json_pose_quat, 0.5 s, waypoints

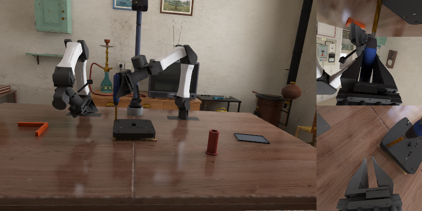R 270 -201 86, -32 58 -75, 52 77 37, 18. L 283 -97 166, 45 -80 -39, 87 49 1, 30. Camera 1360 -9 386, -97 11 -23, 10 99 7
{"right": {"position": [0.270, -0.201, 0.086], "rotation": [0.236, -0.215, -0.911, -0.262], "gripper": 0.018}, "left": {"position": [0.283, -0.097, 0.166], "rotation": [0.476, 0.426, 0.718, -0.275], "gripper": 0.030}}

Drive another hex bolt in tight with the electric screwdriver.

{"left": {"position": [0.280, -0.096, 0.165], "rotation": [0.442, 0.515, 0.655, -0.331], "gripper": 0.020}}
